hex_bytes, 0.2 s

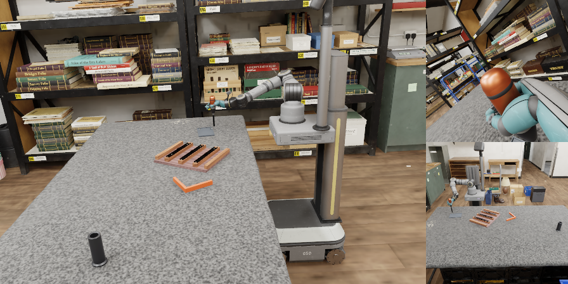R -72 595 2125, -88 22 -42, -43 3 90, 0, tips 13 33 102, 17 39 104, 4 34 101. Base. Camera 743, -2 36 93, 100 6 0

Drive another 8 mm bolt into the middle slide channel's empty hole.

7F87F186780180C7FEFFF800800800800800800800800800800800800
